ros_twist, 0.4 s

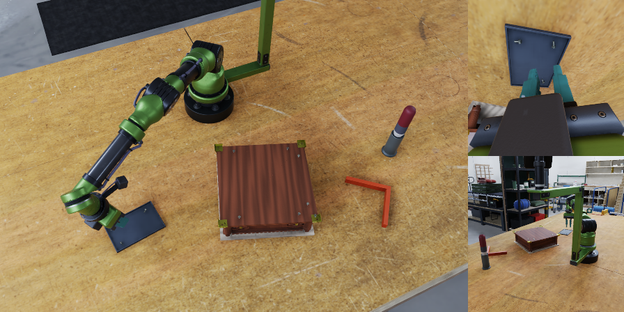R 333 -400 56, -17 27 -95, -86 -51 1, 25. Camera 943 -341 1097, -53 24 -81, 41 91 1

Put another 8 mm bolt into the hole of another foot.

twist: {linear: {x: -0.014, y: -0.041, z: -0.033}, angular: {x: -0.08, y: -0.04, z: -0.22}}
gripper: {position: 0.025}
